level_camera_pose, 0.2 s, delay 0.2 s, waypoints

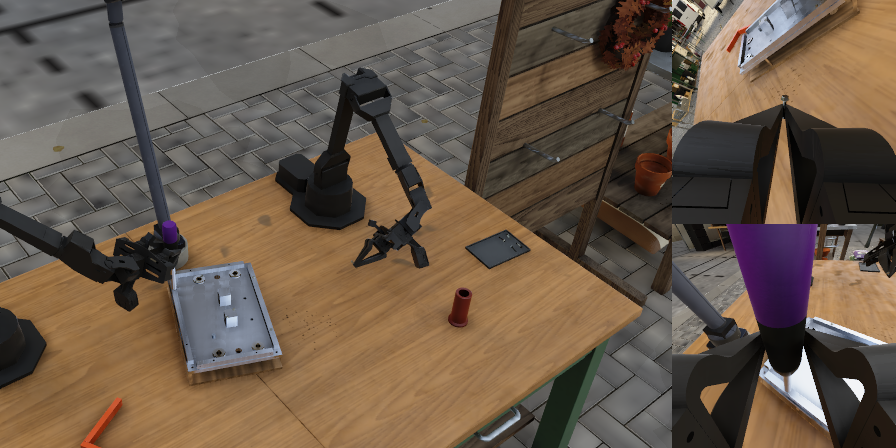R -283 1257 1437, 53 37 76, 82 -1 -57, 31. L 143 1323 1497, -71 52 -48, -12 59 80, 2. Camera 2194, 4 63 78, 100 -7 0
R429814609553537576582499443031 L536831624429552452488559580002

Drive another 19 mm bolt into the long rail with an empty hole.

R429815609553537577582499443021 L523828617418539459478545587000
